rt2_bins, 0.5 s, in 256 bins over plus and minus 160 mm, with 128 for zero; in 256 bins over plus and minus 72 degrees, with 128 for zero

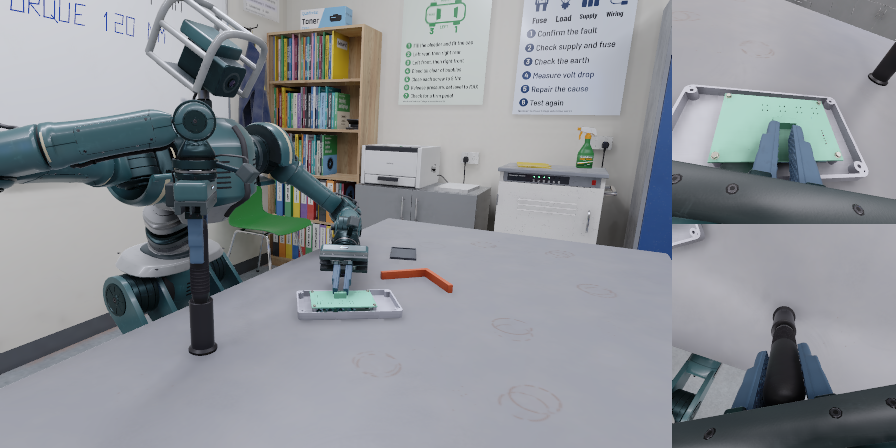R 330 -329 173, -1 0 -100, 58 -81 -1, 31. L 434 -24 35, 36 -83 -43, -92 -39 0, 12. Base. Camera 856 -839 379, -46 86 -22, 88 48 2

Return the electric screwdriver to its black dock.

0 128 128 126 128 128 128 254 128 128 129 128 128 128 227 128 128 128
